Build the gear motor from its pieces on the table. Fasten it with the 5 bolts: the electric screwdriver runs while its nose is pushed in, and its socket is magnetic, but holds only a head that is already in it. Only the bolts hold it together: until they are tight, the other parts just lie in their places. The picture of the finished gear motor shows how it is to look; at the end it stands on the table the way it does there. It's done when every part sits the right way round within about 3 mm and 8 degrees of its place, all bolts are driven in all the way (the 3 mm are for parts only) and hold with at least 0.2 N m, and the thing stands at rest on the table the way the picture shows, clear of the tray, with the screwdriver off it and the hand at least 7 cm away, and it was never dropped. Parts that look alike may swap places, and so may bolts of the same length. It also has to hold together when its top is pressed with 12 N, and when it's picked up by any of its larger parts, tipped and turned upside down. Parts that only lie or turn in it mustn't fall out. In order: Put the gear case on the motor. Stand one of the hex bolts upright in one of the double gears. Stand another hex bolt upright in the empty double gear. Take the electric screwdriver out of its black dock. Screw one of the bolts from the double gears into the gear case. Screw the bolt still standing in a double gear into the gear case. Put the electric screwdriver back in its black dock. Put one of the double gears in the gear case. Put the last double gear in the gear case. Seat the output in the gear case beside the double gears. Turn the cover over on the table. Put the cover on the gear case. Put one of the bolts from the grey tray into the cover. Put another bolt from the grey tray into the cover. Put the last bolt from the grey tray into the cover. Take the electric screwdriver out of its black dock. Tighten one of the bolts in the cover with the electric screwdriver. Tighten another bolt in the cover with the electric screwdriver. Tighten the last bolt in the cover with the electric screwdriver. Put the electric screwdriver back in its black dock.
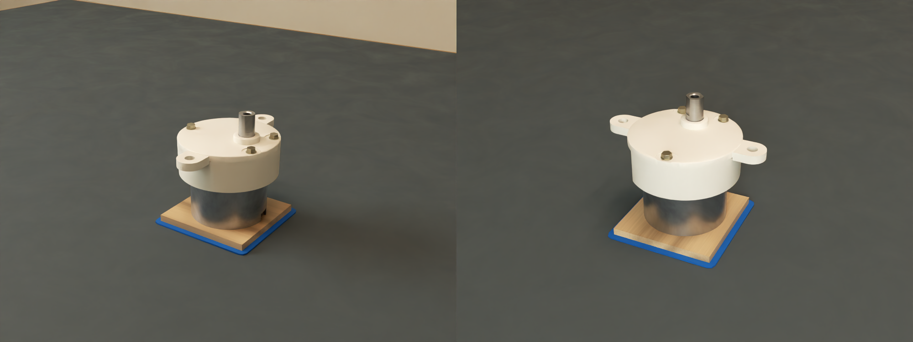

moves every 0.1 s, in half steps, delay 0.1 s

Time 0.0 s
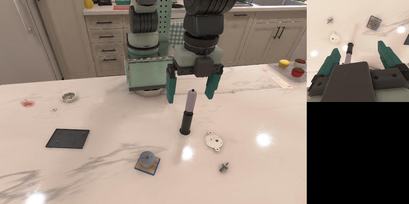C539 R522568336500600500402500481094e501478409

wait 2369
R498500501
R485504505
R467510514
R442518523500502500500
R422524532500504500500
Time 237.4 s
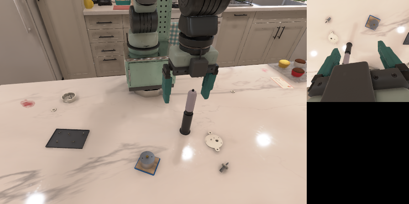C539 R518569338500600500402500481094e499477410

R406528540500506500500
R403530543500508500500
R406530545500508500500
R406532546500506500500
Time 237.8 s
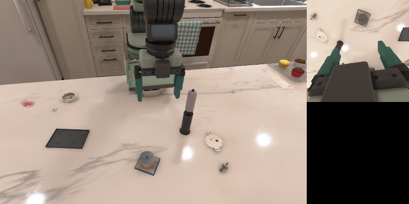C539 R500575346500600500401500485094e492473415

R405534549500506500500
R406532551501508502500
R406532553501508502500
R410532551500508500500
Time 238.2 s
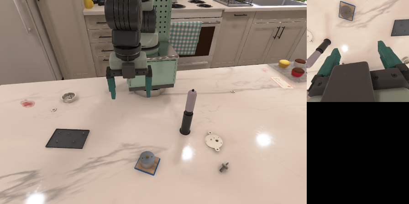C539 R477583358500600500400500491094e483471420

R409534554500508500500
R410536556500506500500
R412536557500506500500
R413536559501508502500
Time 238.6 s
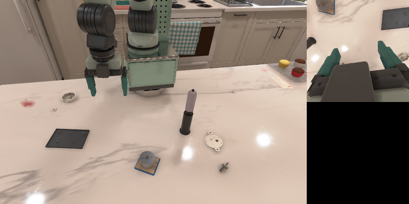C539 R460590368500600500400500496094e477471421

R413536559501508502500
R413536561500508500500
R418536561500506500500
R419538563501506502500
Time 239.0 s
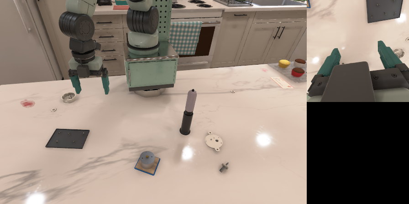C539 R441597381500600500400500502094e467472421

R419540565501508502500
R420540567500508500500
R421540569500508500500
R423540568500506500500
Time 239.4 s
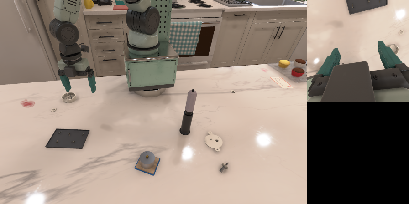C539 R424606395500600500400500507094e454476422

R425542569501506502500
R428544571501508502500
R430546570500508500500
R428550573500508500500
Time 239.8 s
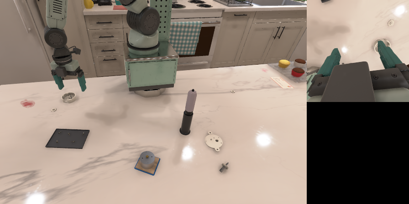C539 R408615410500600500401500512094e438483427

R434556571501506502500
R437560567501506502500
R448564557500506500500
R462562543
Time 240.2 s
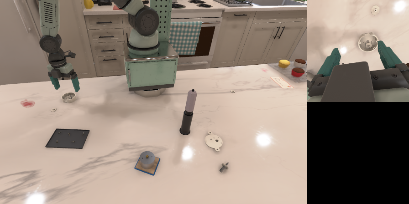C539 R393627425500600500401500517094e422493434

R477554525
R490540508
R498524501
hold
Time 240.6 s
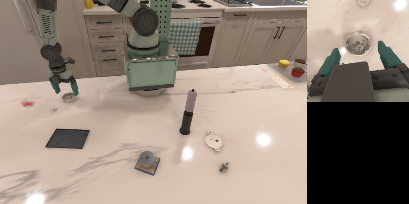C539 R387639432501600500402501518094e412504438

hold
hold
hold
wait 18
R500504500
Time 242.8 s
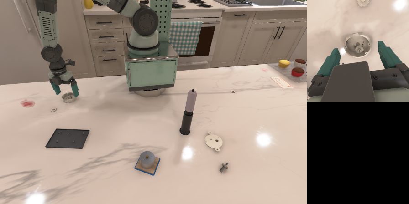C539 R387640432500600500402500518094e412504438

R500518500
R502528499
R502526499
R500516500
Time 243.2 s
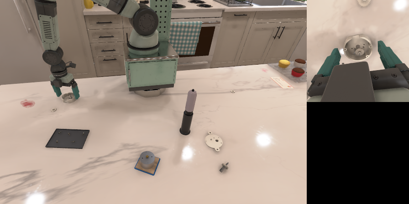C539 R388644431500600500402500518094e410507437

R501512502
R501510502
R500506500
hold
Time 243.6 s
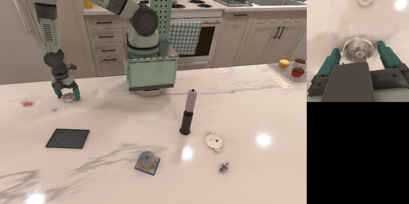C539 R388646432500600500402500518094e409509437

R498502501500500500461
hold
R500500500
hold
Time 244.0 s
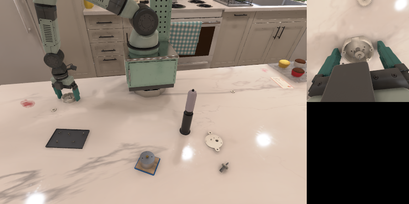C539 R388647432500600500402500518078e409509437

hold
hold
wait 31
R500496500
R500480500
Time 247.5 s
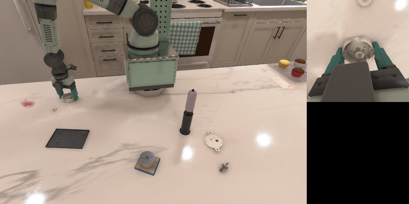C539 R388646432500600500402500518071e409509437

R504462494
R518448474
R536444451500498500500
R548450432
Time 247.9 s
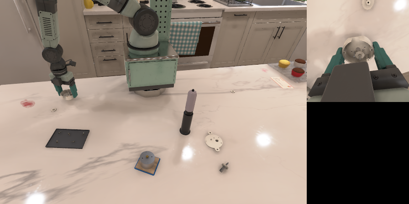C539 R390638428500600500402500518071e413503436

R558458420500496500500
R563468416
R566474412500496500500
R569480414500496500500
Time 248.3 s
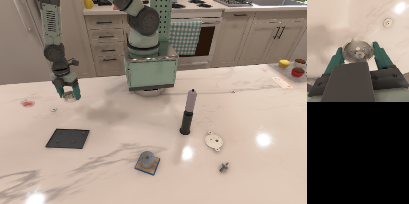C539 R403630411500600500401500516071e425495425

R574482416499494498500
R573484419
R575488420500496500500
R580490420500496500500
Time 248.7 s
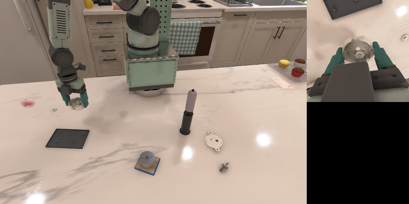C539 R420626391500600500401500512071e443491409

R579490425500496500500
R580492427500496500500
R582494428499494498500
R585496429
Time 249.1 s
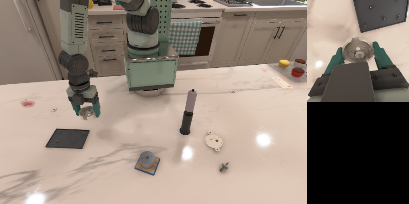C539 R436624376500600500400500509071e454490402

R588496430500496500500e578508463
R588498432500496500500
R587500435500496500500
R590500438500496500500
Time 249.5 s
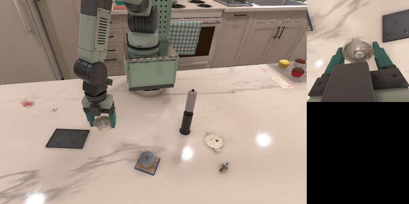C539 R454624361500600501400500506071e470492394

R592500442500494500500
R594504443
R597508444499496498500
R594512447497496499500
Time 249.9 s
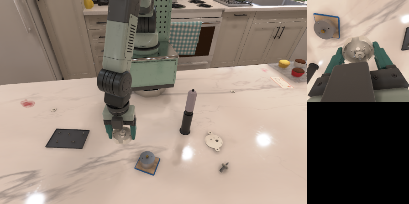C539 R475624349500600501400500503071e486495389

R591518452498496501500
R578524461
R556528471499498498500
R528532484
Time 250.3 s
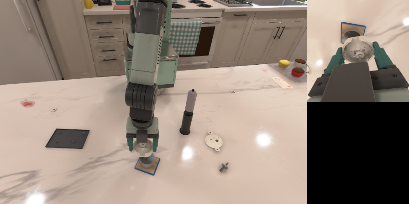C539 R493629339500600500400500500071e500503385

R511532494
R500520500500500500500
hold
hold
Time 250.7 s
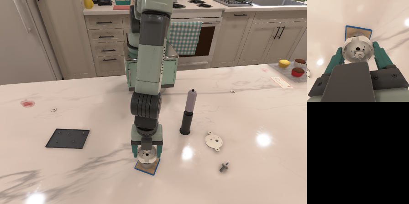C539 R495634338500600500400500500071e500507383

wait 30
R502504499
R502508499
R500510500
R500508500
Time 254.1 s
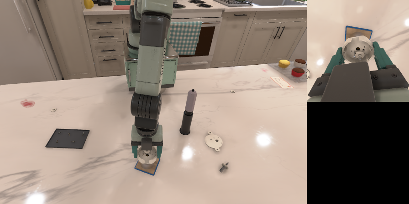C539 R495634338500600500400500500071e500507382

R500506500
R500504500
R500504500
R500504500
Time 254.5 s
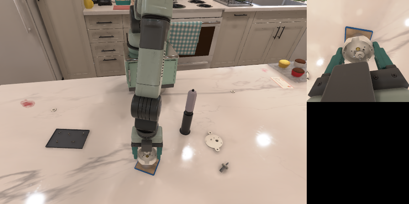C539 R495636338500600500400500500071e500509382

hold
R500504500
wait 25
R499504503
hold
hold
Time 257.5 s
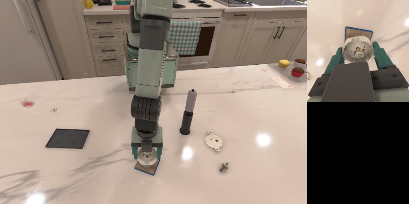C539 R495636338501600500400501500071e500509382

hold
hold
hold
hold
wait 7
